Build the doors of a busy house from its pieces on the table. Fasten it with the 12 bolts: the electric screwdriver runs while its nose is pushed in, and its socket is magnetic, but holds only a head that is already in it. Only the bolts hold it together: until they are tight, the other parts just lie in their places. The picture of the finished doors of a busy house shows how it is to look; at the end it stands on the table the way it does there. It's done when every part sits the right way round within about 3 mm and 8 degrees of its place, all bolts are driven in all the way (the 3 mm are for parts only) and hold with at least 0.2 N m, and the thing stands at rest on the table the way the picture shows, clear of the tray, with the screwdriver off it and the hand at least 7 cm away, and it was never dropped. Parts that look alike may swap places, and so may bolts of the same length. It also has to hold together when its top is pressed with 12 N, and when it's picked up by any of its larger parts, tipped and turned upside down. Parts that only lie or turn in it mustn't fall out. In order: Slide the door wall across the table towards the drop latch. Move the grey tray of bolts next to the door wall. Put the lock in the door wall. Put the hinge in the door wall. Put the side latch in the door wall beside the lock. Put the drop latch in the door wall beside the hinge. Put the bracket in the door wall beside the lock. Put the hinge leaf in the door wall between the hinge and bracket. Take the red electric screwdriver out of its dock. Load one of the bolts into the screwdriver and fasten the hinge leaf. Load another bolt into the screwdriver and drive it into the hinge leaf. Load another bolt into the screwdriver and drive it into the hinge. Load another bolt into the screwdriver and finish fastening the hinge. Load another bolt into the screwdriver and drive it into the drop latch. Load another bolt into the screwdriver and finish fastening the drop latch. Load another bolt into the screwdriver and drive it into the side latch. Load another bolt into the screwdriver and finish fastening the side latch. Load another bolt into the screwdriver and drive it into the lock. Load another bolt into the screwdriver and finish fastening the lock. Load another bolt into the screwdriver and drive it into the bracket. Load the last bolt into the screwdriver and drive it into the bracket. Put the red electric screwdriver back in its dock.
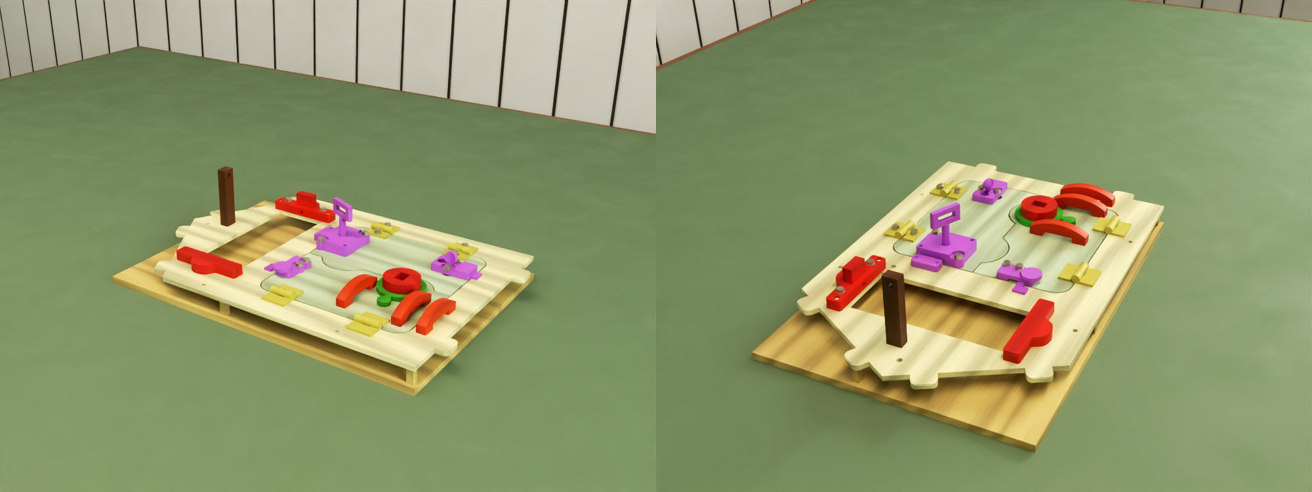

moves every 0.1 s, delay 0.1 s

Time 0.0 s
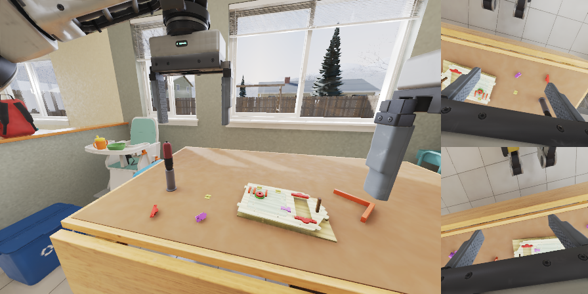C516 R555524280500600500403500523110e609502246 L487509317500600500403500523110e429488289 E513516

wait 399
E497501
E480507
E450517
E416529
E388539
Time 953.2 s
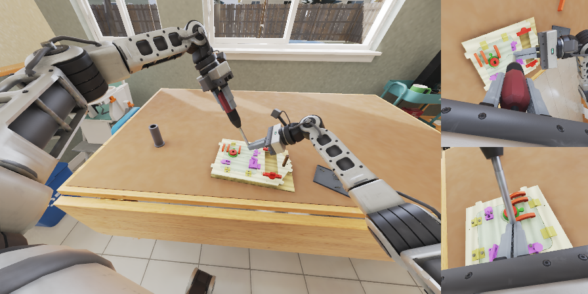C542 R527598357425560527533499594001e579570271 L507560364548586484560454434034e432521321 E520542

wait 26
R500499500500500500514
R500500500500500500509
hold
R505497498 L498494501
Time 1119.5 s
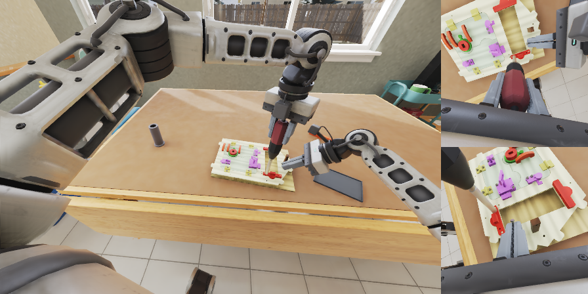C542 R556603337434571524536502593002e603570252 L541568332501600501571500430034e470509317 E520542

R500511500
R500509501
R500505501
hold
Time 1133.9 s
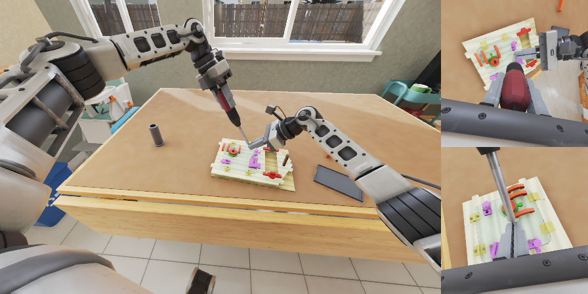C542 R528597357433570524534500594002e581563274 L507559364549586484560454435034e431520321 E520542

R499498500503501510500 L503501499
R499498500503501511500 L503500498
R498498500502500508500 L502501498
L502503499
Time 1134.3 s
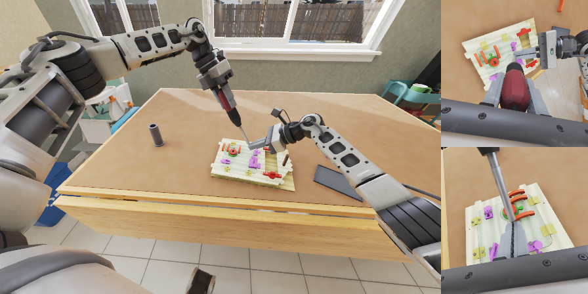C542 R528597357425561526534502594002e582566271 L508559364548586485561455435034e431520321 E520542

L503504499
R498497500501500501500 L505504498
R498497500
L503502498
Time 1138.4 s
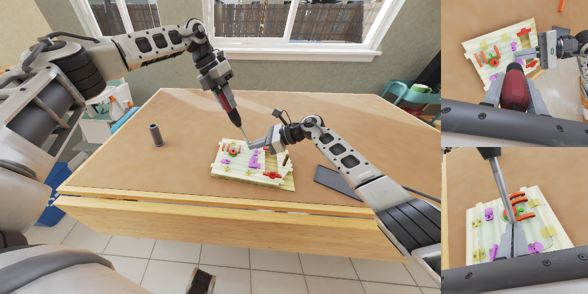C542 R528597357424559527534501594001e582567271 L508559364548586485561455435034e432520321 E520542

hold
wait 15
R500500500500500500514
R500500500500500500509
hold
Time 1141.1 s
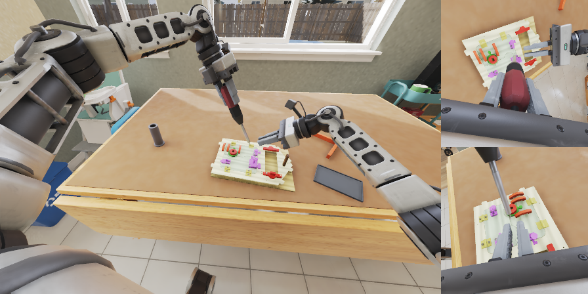C542 R537586354425561527535501594010e590563269 L511554360542590487563460433034e434516321 E520542

R536477491499500496500e515488495 L534498474503500510500
R541490491499500495500 L534497474503500510500
R542503491499499495500 L534498475504500510500
R538516492499499496503 L534498474504500510500
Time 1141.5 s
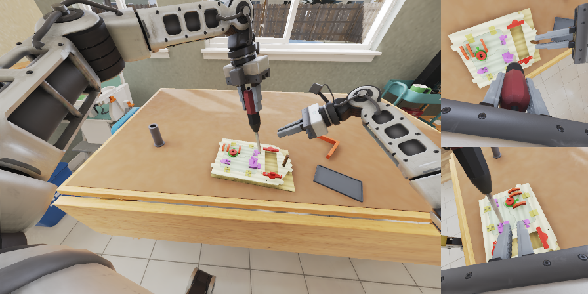C542 R554577350429566525534500594010e598558265 L527554348525596492569477431034e452508320 E520542

R531530493499500497500 L533496473503500509500
R523538494499500497487 L533497474503500509500
R517538496 L533498476504500509500
R513532498499500498500 L530503479504500508500
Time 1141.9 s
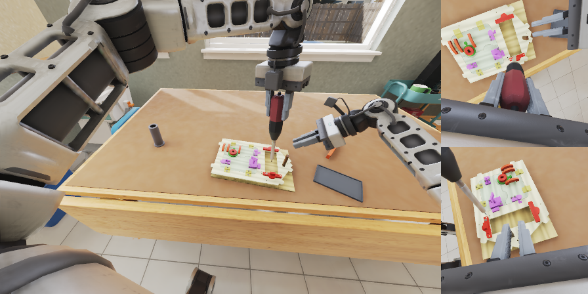C542 R566590347432569524533500594000e600561262 L542553336511599497571490430034e471505315 E520542

R509526498 L524510483503500507500
R505516499500500499500 L514515489501500504500
R503507500 L505517495
R500501500 L500513499500500500500
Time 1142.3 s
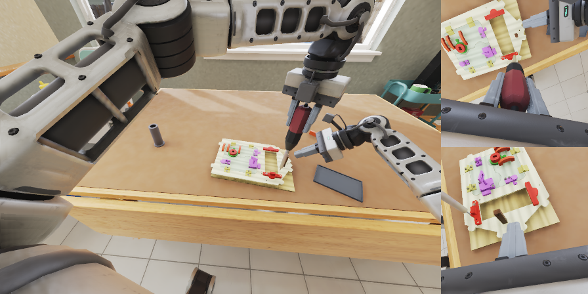C542 R570599346433570524533500594000e599563262 L551558330502600501572499430034e480507312 E520542

hold
L500500499
hold
hold
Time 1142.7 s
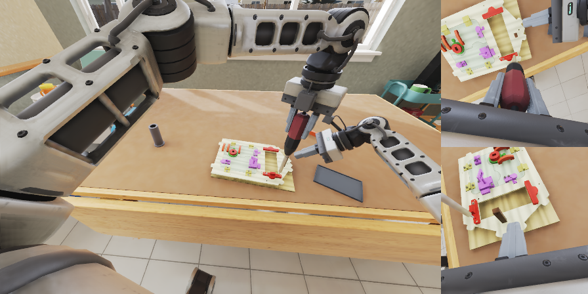C542 R570600346433571524533500594000e599563262 L551561330502600501572499430034e480508312 E520542

hold
hold
hold
hold
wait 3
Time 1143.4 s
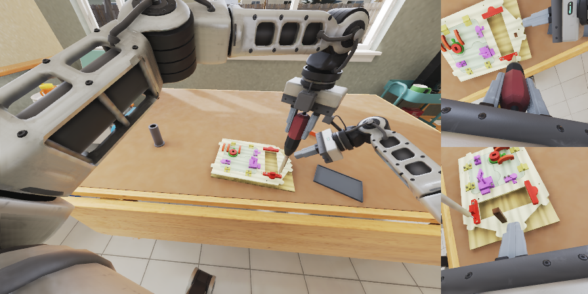C542 R570599346433571524533500594000e599563262 L551561330502600501572499430034e480508312 E520542

hold
hold
R500500500
hold
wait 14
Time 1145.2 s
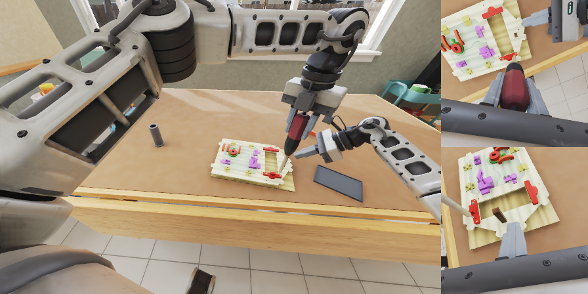C542 R570600346433571524533500594000e599563262 L551561330502600501572499430034e480508312 E520542

hold
hold
hold
hold
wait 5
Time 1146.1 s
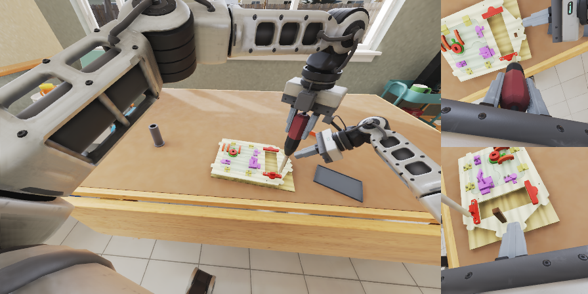C542 R570600346433571524533500594000e599563262 L551561330502600501572499430034e480508312 E520542

hold
hold
hold
hold
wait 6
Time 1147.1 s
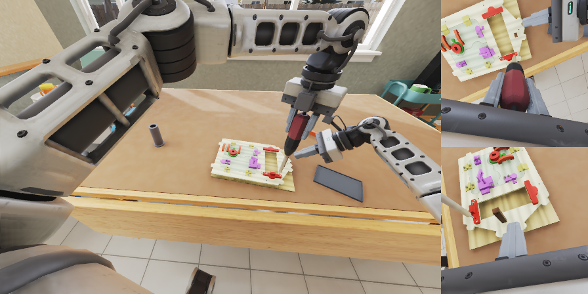C542 R570600346433571524533500594000e599563262 L551561330502600501572499430034e480508312 E520542

hold
hold
hold
hold
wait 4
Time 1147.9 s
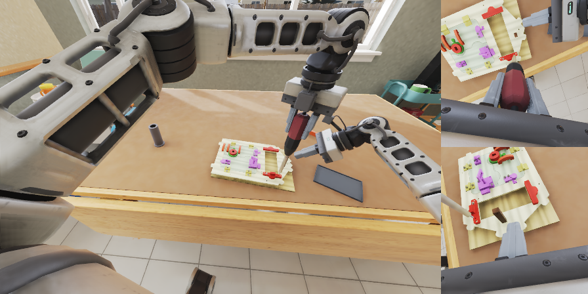C542 R570600346433571524533500594000e599563262 L551561330502600501572499430034e480508312 E520542

hold
hold
hold
hold
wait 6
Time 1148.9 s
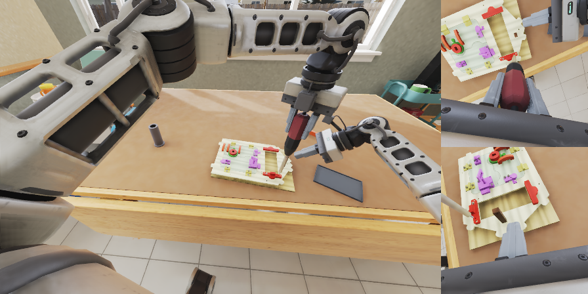C542 R570600346433571524533500594000e599563262 L551561330502600501572499430034e480508312 E520542

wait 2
R496503502 L500499500
R489508504 L500501500e502497498
R484512505 L500502500
R484513506 L499502500
R489511505 L499502500
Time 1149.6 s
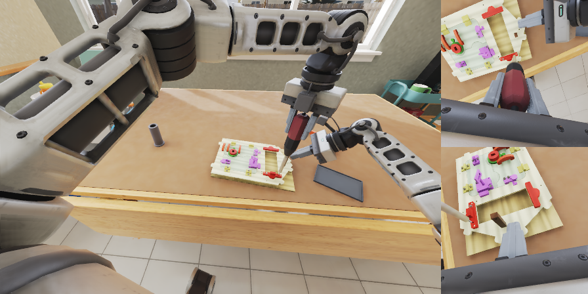C542 R566602348433571523533500594000e597564263 L551562330502600501572499430034e480507312 E520542

R494508502 L500502500
R498506501 L500502500500500501500
R499504500 L500501499
R500504500 L500501499
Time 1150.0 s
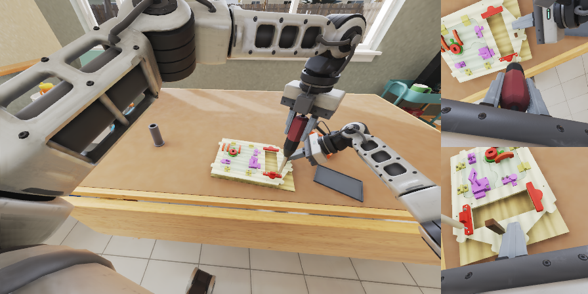C542 R563606349433571524533500594000e594565265 L551563330501600501572500430034e480507312 E520542

R500504500 L499502500
R500503500
L500500500
hold
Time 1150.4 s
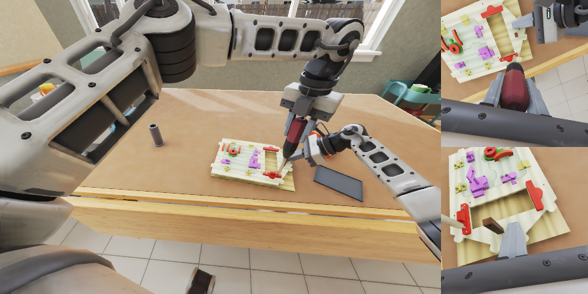C542 R563607349433570524533500594000e594565265 L551564330502600501572500430034e480508312 E520542

hold
hold
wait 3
L499500500
L500501500
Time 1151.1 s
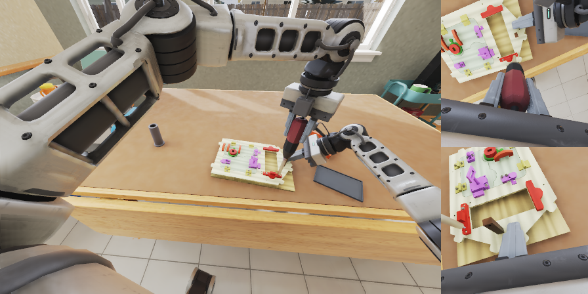C542 R563607349433570524533500594000e594565265 L551564330501600501572500430034e480508312 E520542

L500502500
L500502500
L500502500
L500504500
L500505500
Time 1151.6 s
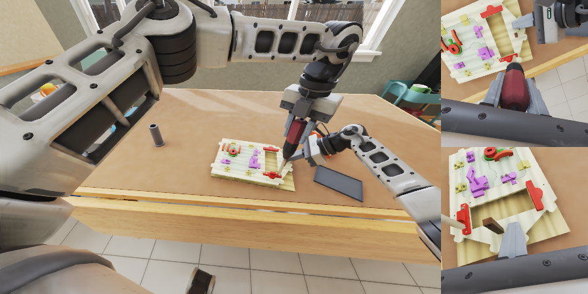C542 R563607350433570524533500594000e594565265 L551565330502600501572500430034e480508312 E520542

L500506500
hold
L500505500
hold
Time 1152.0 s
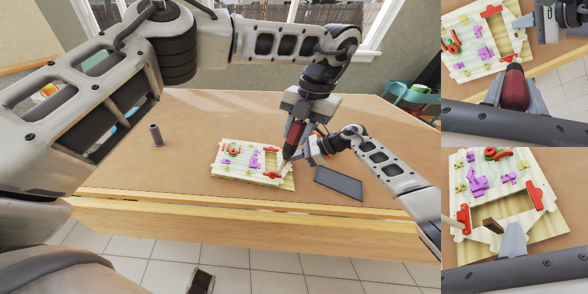C542 R563607350433570524533500594000e594565265 L551566330501600501572500430034e480509312 E520542

hold
hold
hold
hold
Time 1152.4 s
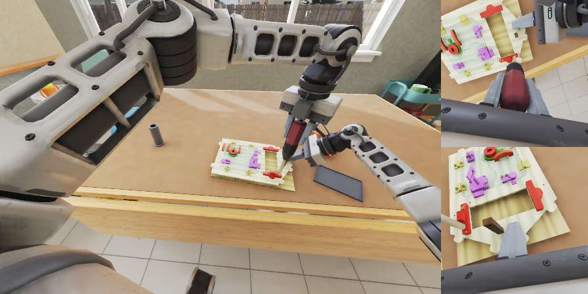C542 R563607350433570524533500594000e594565265 L551566330501600501572500430034e480509312 E520542

hold
hold
hold
L500505500
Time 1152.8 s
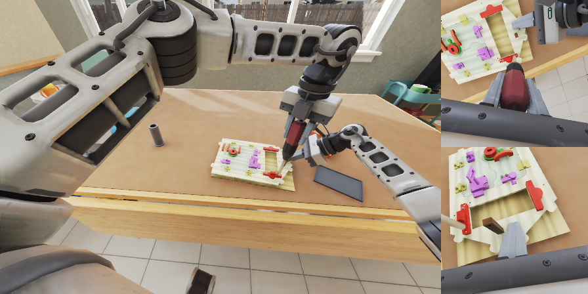C542 R563607350433570524533500594000e594565265 L551566330501600501572500430034e480509312 E520542

hold
hold
L500505500
hold
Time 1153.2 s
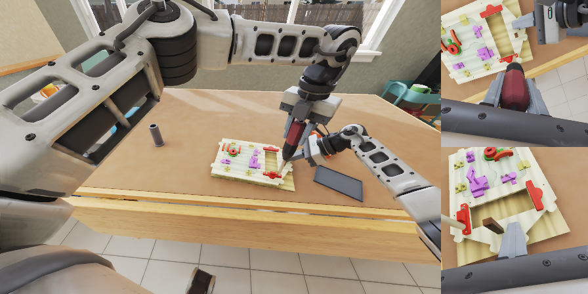C542 R563607350433570524533500594000e594565265 L551566330501600501572500430034e480509313 E520542

L499505500
hold
hold
L500505500
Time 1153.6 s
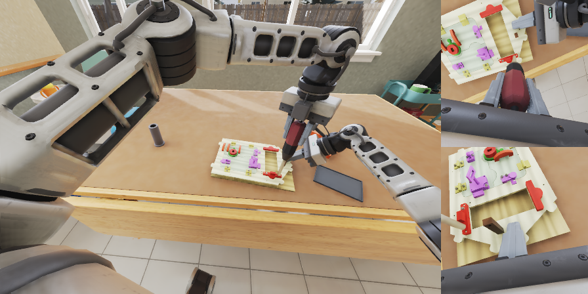C542 R563607350433570524533500594000e594565265 L551567330502600501572500430034e480509313 E520542

hold
L500505500
L500506500
hold
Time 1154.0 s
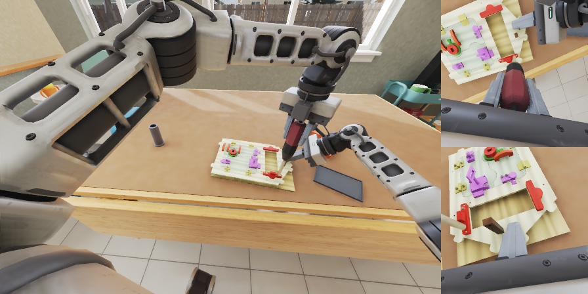C542 R563607350433570524533500594000e594565265 L551567330502600501572500430034e480509313 E520542

hold
L500506500
hold
L499507500
